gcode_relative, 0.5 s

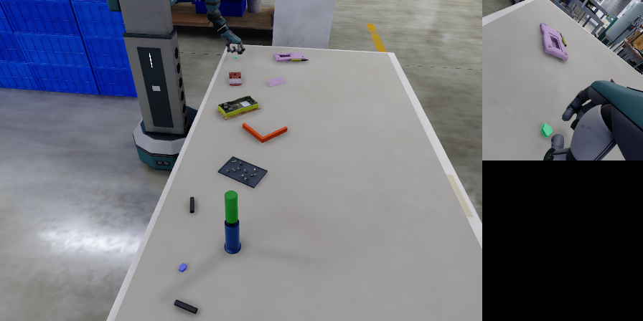R -42 -459 785, 6 -2 -100, -34 -94 0, 15, tips 17 26 106, 17 68 108, 6 44 74. Base. Camera -1804 -730 1551, 74 10 -66, 13 -99 0

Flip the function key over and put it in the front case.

G91 G1 X4.5 Y-1.2 Z-24.6 A0.0 B-0.4 C-0.1 S14.8
